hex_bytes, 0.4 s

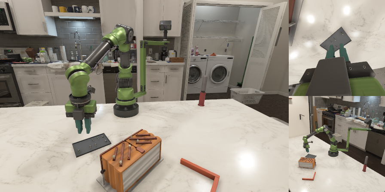R -235 306 476, -9 99 13, -99 -8 -11, 20. Camera 417, 0 33 94, 100 0 0

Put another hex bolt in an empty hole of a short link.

787963AE473F9D72FDC9D
